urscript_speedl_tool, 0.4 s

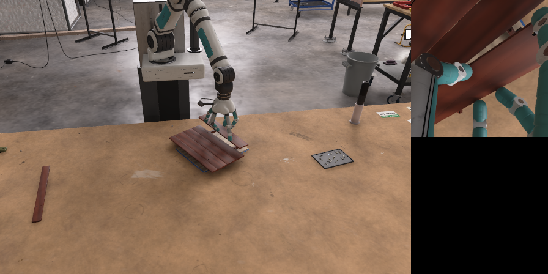R 76 779 1231, 0 100 1, 83 -1 56, 41, tips 0 -28 145, 89 -29 145, 17 24 145, -17 24 145, -89 -29 145. Base. Camera 864, 0 56 83, 100 0 0

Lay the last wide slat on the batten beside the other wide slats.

speedl(in_tool([-0.021, 0.031, 0.068, 0.00, 0.00, -0.14]), a=5)
rq_move(213)
set_thumb([0.000, 0.000, 0.000])
set_index([0.000, 0.000, 0.000])
set_middle([0.000, 0.000, 0.000])
set_ring([0.000, 0.000, 0.000])
set_little([0.000, 0.000, 0.000])
set_base([0.000, 0.000, 0.000])
